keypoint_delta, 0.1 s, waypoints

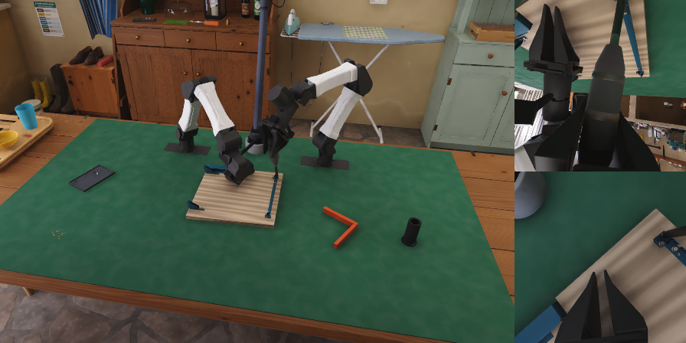R -21 886 1256, 32 86 39, 76 0 -64, 12. L 45 764 1191, -51 66 -55, 73 0 -68, 35. Camera 916, 0 58 82, 100 0 0

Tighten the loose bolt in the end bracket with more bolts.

R499500500499499503505499496 L502500502493500506507500493
